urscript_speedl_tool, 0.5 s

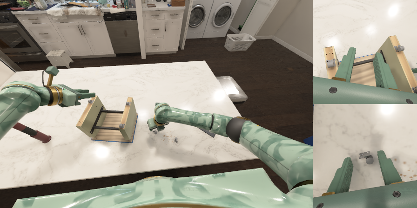R -7 624 296, -19 98 11, 92 13 38, 43. L -308 376 350, 37 64 67, 88 0 -48, 32. Base. Camera 679, 0 79 61, 100 0 0

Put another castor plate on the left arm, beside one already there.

speedl(in_tool([-0.001, -0.004, 0.004, 0.00, -0.01, 0.01]), a=5) # right
rq_move(152) # right
speedl(in_tool([0.000, 0.000, 0.000, 0.00, 0.00, 0.00]), a=5) # left
rq_move(182) # left
set_base([0.000, 0.000, 0.000])
